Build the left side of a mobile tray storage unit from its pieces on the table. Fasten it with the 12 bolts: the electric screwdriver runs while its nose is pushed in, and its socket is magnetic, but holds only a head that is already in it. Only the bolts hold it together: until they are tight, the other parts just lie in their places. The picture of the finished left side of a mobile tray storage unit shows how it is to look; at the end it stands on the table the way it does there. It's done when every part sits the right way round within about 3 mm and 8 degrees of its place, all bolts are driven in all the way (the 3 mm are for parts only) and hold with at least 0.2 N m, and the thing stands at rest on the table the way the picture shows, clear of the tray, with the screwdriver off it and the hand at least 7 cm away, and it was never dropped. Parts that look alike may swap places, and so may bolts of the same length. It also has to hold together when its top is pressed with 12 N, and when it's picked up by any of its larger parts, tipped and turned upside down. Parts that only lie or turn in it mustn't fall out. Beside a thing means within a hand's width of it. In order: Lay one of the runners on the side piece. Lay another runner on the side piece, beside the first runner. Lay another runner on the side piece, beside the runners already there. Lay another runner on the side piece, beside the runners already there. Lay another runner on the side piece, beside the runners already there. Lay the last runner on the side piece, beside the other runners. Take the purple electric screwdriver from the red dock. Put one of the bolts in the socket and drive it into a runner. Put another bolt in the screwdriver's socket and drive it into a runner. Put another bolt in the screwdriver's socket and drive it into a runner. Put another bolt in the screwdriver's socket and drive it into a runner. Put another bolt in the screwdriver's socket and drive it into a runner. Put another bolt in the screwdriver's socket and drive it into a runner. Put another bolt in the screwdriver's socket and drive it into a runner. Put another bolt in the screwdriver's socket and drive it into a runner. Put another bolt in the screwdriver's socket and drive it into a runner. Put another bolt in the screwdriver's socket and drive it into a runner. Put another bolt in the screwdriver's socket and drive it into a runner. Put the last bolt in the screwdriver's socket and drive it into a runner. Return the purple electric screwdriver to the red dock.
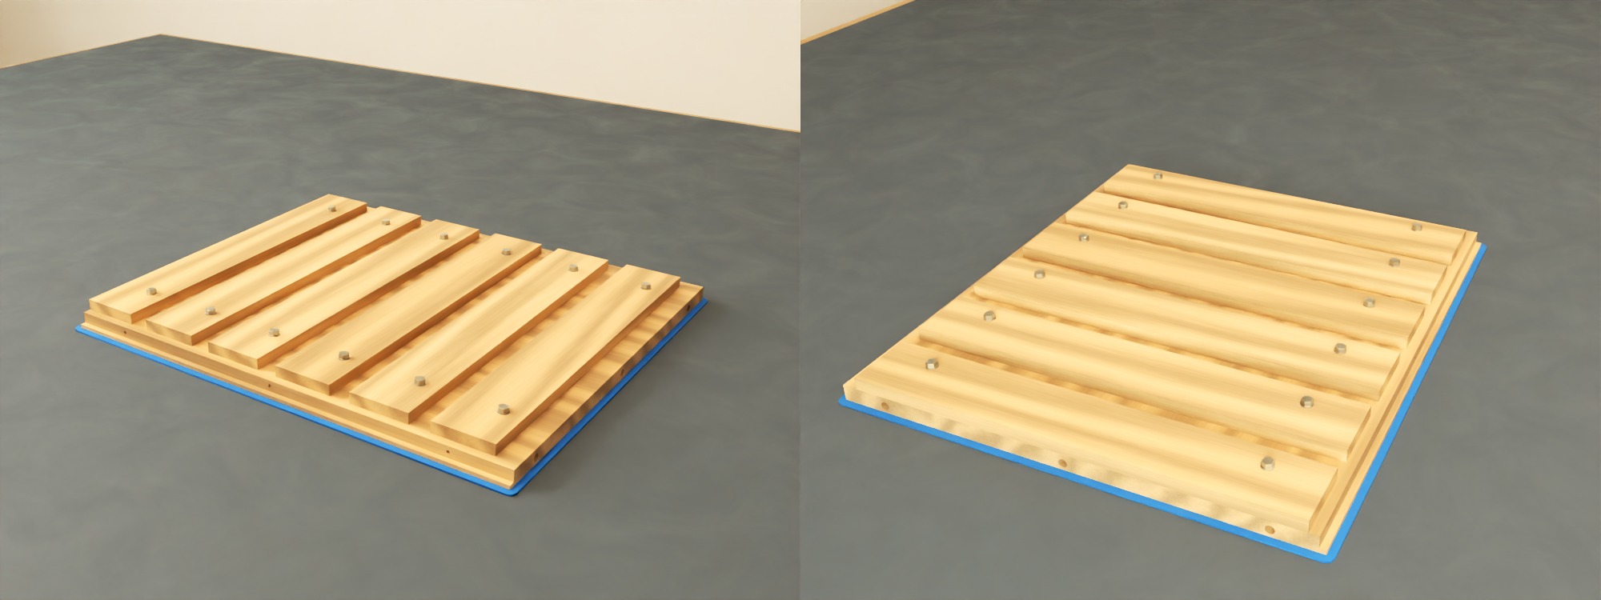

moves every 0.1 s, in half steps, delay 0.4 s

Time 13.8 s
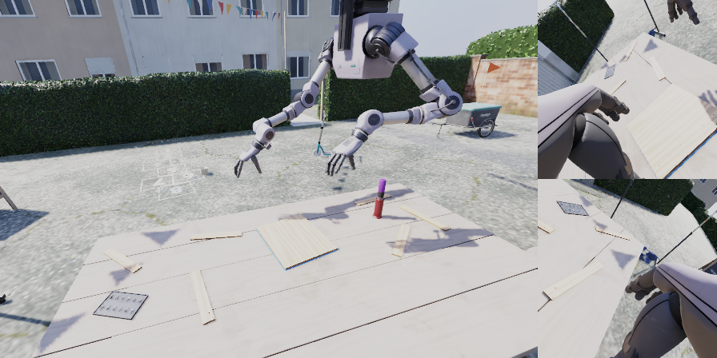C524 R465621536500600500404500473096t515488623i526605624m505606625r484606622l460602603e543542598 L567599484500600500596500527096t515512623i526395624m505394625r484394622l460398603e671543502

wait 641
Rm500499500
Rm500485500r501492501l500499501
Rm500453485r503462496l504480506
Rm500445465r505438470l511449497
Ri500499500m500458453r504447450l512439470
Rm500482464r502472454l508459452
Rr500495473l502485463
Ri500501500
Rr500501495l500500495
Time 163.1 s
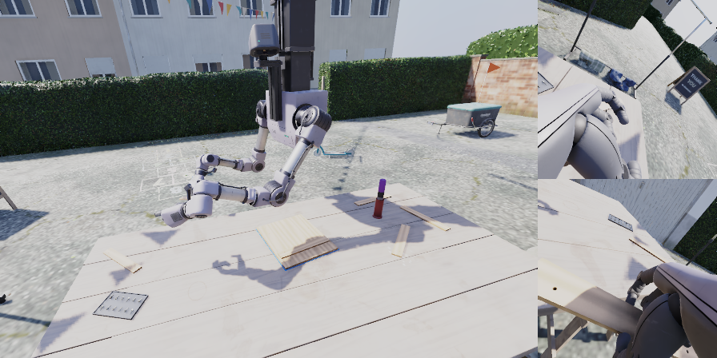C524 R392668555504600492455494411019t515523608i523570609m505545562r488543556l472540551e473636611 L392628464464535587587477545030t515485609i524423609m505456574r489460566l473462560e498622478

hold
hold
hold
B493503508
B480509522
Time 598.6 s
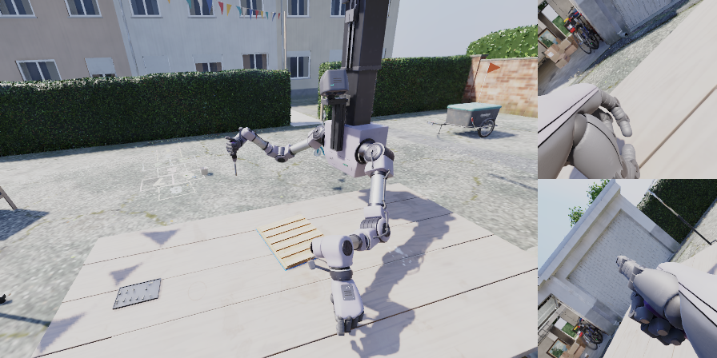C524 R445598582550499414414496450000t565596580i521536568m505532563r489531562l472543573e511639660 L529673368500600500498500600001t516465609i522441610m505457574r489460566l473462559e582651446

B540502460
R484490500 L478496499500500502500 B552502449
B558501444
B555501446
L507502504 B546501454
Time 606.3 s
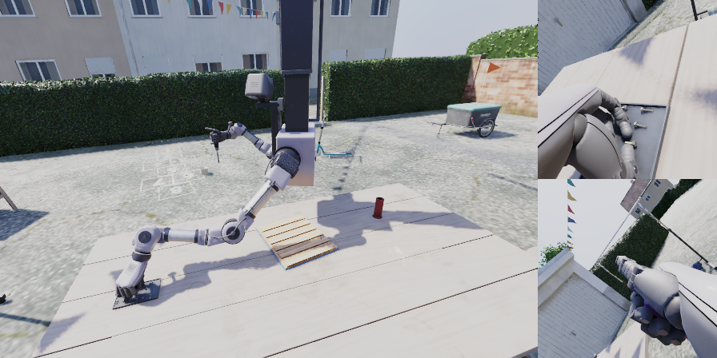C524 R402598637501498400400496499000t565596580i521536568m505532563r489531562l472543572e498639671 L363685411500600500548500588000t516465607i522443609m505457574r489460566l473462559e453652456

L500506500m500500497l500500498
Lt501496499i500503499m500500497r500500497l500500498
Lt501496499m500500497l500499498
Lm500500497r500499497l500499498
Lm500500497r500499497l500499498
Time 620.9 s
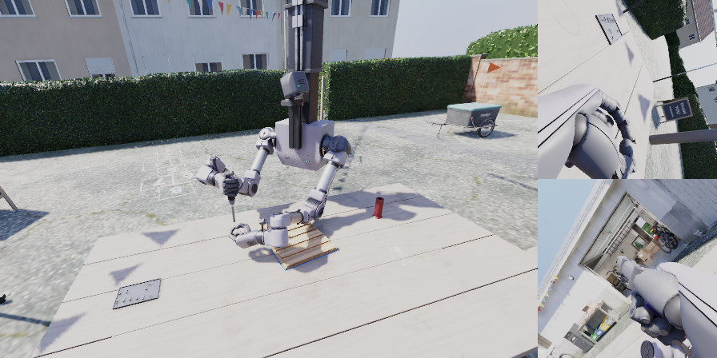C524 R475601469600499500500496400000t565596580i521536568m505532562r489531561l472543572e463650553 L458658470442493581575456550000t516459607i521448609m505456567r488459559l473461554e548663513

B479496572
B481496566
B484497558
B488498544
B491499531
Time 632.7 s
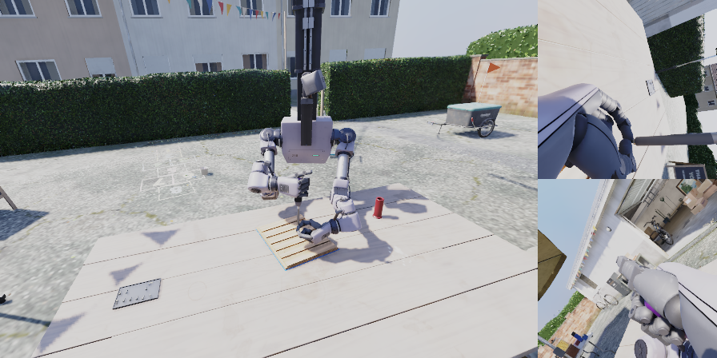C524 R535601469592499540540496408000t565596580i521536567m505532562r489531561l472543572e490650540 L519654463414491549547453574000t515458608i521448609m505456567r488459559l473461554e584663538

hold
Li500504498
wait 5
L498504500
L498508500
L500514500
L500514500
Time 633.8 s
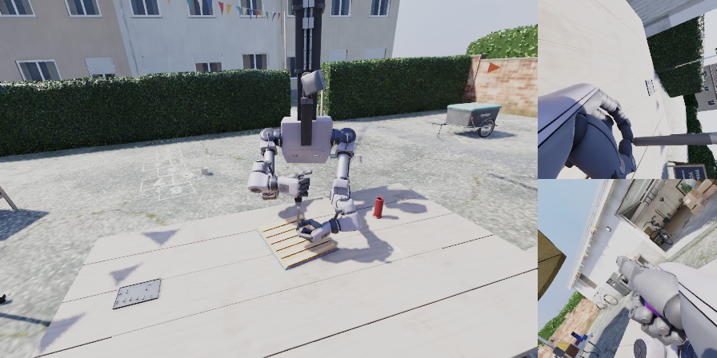C524 R535601469592499540540496408000t565596580i521536567m505532562r489531561l472543572e490650540 L519653463414491549547453574000t515458608i521448609m505456567r488459559l473461554e584663538

L500512500
L500508500
hold
L500502498
hold
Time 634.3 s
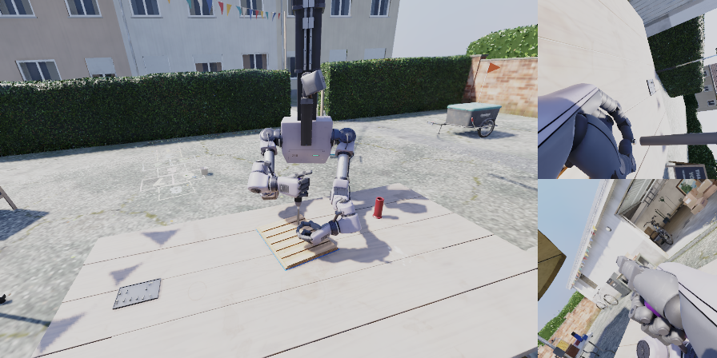C524 R535602469592499540540496408000t565596580i521536567m505532562r489531561l472543572e490650540 L519656463414491550548453574000t515458608i521449609m505456567r488459559l473461554e584663539

hold
hold
hold
hold
hold
hold
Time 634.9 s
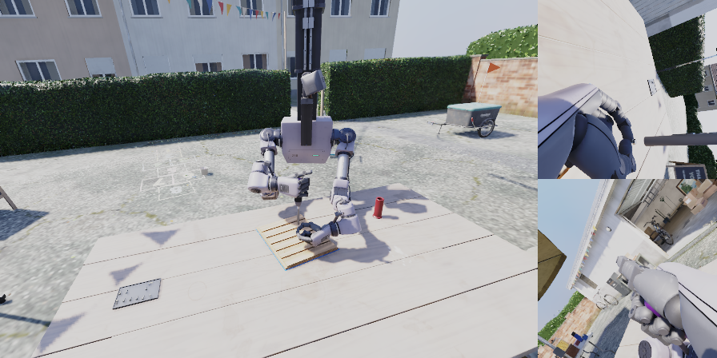C524 R535601469592499540540496408000t565596580i521536567m505532562r489531561l472543572e490650540 L519657463414491549547453574000t515458608i521449609m505456567r488459559l473461554e584663539

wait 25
L500496500502500500500
L500492500507500498500
L502490500507500498500
L500488500504500499500
L500490500
L500492500
L500494500
hold
L500496498
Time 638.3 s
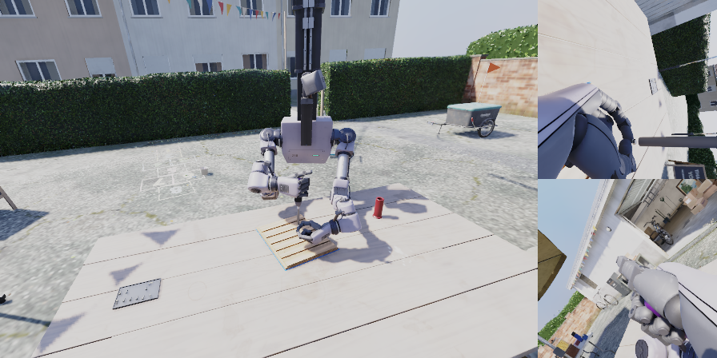C524 R535601469592499540540496408000t565596580i521536567m505532562r489531561l472543572e490650540 L519654463413490549547449572000t515458608i521449609m505456567r488459559l473461554e584663538

L500496500
L500496500
hold
hold
hold
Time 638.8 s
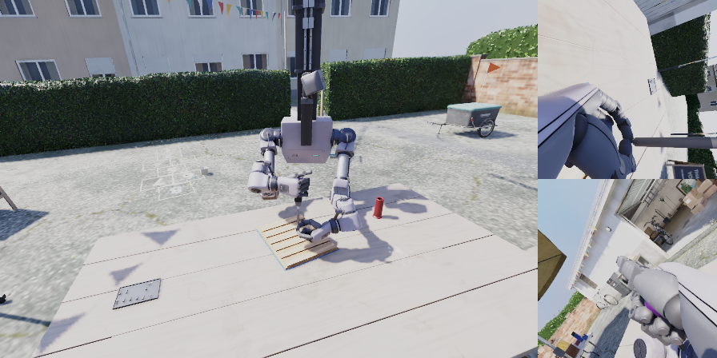C524 R535601469592499540540496408000t565596580i521536567m505532562r489531561l472543572e490650540 L519653463413490549547450572000t515458608i521449609m505456567r488459559l473461554e584662538

hold
hold
hold
hold
hold
Lt501497498
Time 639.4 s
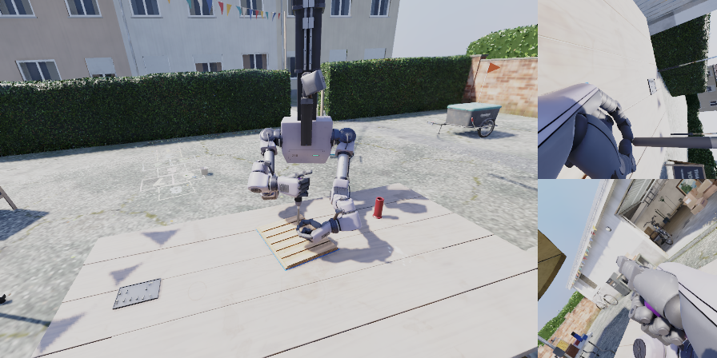C524 R535601469592499540540496408000t565596580i521536567m505532562r489531561l472543572e490650540 L519653463413490549547450572000t515458608i521449609m505456567r488459559l473461554e584662538

L500506500
L500512500
L502516500
L502516500i500503498
L500512500
L500510500
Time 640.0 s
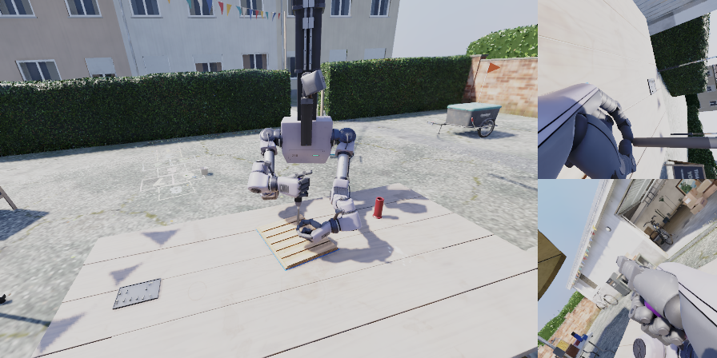C524 R535602469592499540540497408000t565596580i521536567m505532562r489531561l472543572e490651540 L519654463413490549547450572000t515459608i521449609m505456567r488459559l473461554e584662538

Li500503498
L500502498t502496498i500504498
Lt502495498i500504497m500500499r500499499l500499499
Lt502494498i500505497m500499498r500499498l500499498
Lt501494497m500500497r500499498
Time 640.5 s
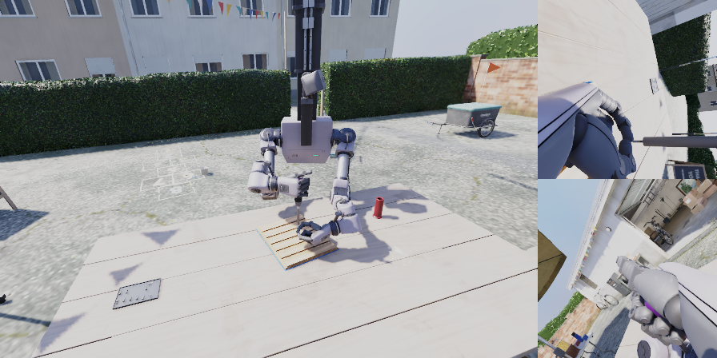C524 R535601469592499540540496408000t565596580i521536567m505532562r489531561l472543572e490650540 L519656463413490549547450572000t515459608i521449609m505456567r488459559l473461554e584663539

Li500505497m500499497r500499498l500499498
Lt501495498r500499498
hold
hold
hold
hold
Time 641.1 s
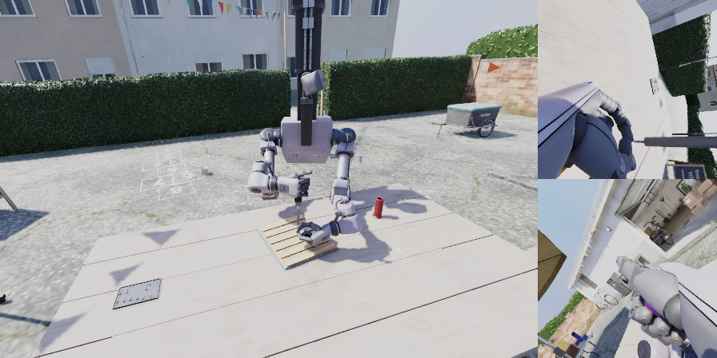C524 R535601469592499540540496408000t565596580i521536567m505532562r489531561l472543572e490650540 L519657463413490549547450572000t515457607i521450609m505455563r488457556l472460551e584663539

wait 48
Lt501497498i500504497m500500501r500501501l500500501
Lt500502499i500498499m500501505r500502504l500502504
Lt500508501i500492501m500500506r500502508l501503507
Lt500510501i501491501m500502508r500500507
Lm500501507r500501506l500501505
hold
hold
hold
L502500500
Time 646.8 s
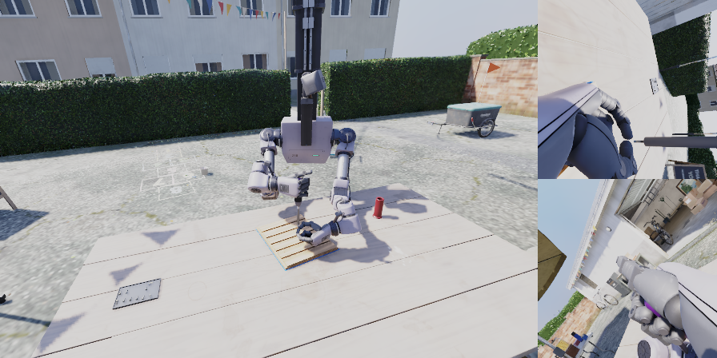C524 R535601469592499540540496408000t565596580i521536567m505532562r489531561l472543572e490650540 L519656463413490549547450572000t515464608i522442609m505456571r489459563l473463558e584663539

L506500499
L513502499
L517504498499500498500
R497504497 L518506494491500494500
R489514493500502502500 L515508491485502492500
R479528487500504500500 L508512485476506488500
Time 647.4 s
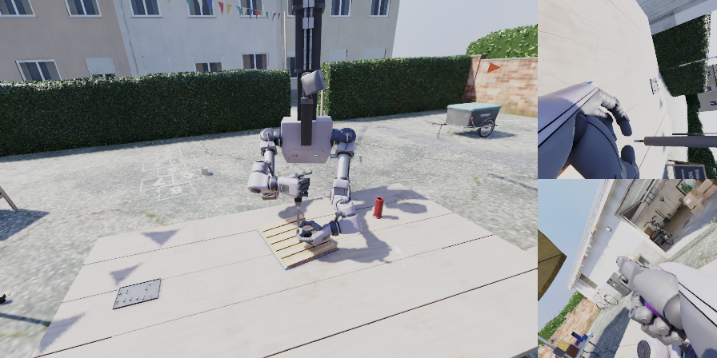C524 R535601469592499540540496408000t565596580i521536567m505532562r489531561l472543572e490650540 L521657463413490549547450572003t515467608i522441609m505457574r489460566l473463560e585663539

R465540481500506500500 L501518480469508482500
R456552477500508500500 L494518476463508476500
R451562472500508502500 L486520472455508473500
R455564475498508501500 L484522471451508472500
R464556481 L484524471453508472500
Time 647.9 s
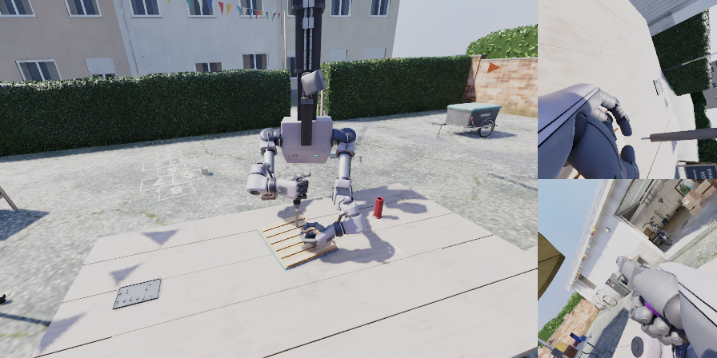C524 R531607466593498537537496407000t565596580i521536567m505532562r489531561l472543572e487652542 L524660460415506552545458579003t515467608i522441609m505457574r489460566l473463560e586661535

R478544490500504500500 L486522474457508475500
R489534495 L487518476460508478500
R499522498 L490514483469506482500
R500514498 L493508486481502487500
R500508498 L494504490489500493500
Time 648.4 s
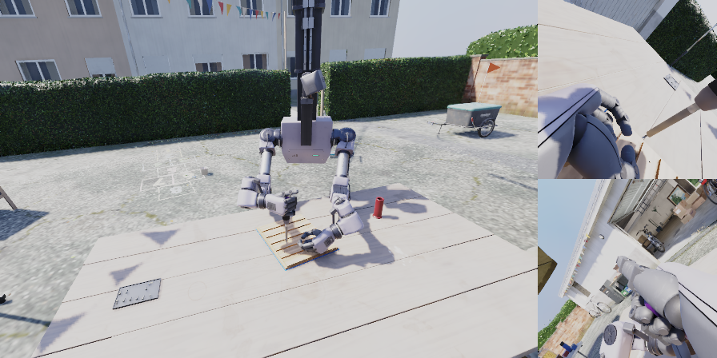C524 R521621461594499533533496406000t565596580i521536567m505532562r489531561l472543572e479654545 L521667453423542549544479587003t515467608i522441609m505457574r489460566l473463560e579654531

L497502495495500497500
hold
hold
hold
hold
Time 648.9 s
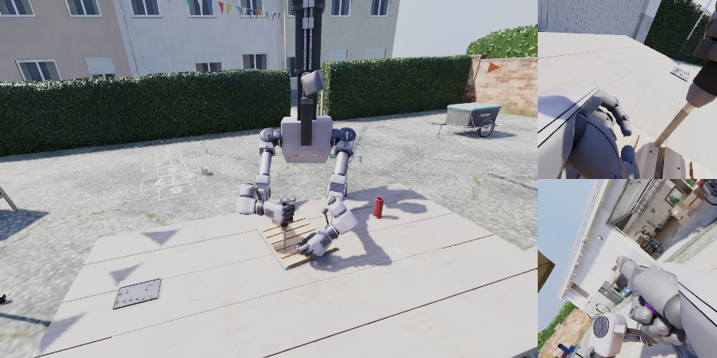C524 R520625461595498532532496405000t565596580i521536567m505532562r489531561l472543572e479655546 L519670449431560541546493589003t515467608i522441609m505457574r489460566l473463560e576652531

hold
hold
hold
hold
hold
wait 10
